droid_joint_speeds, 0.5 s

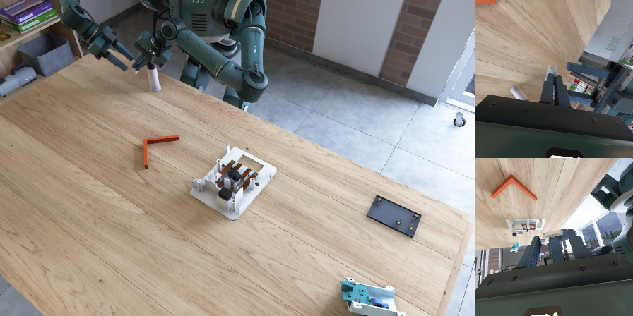R joints 103 39 -96 97 -41 69 115, 411 -33 274, -30 64 -71, -90 -43 0, 52. L joints 74 38 -60 128 -106 72 112, 398 1 267, 32 -62 -71, 30 -65 70, 4. Torso joints 343. Base. Camera 1103 913 1027, -55 -38 -75, -57 82 0

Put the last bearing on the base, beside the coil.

[0.36, 0.41, -0.16, 0.32, -0.24, 0.34, 0.08, 0.53, -0.02, 0.27, 0.07, -0.03, 0.27, 0.07, -0.39, 1.00, -0.007, 0.000, 0.000, 0.000]
